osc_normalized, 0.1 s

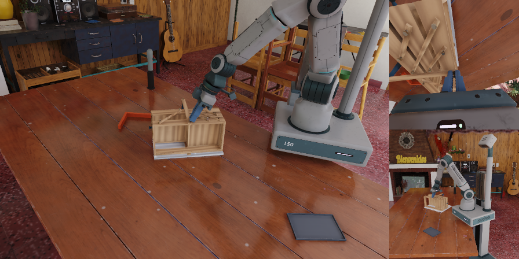R 254 -433 176, 16 -40 -90, 92 39 0, 6. Base. Camera 1136 -188 679, -83 -22 -52, -29 96 4

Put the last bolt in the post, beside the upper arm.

[0.000, 0.000, 0.000, 0.000, 0.000, 0.000, 0.94, 0.000, 0.000, 0.000]
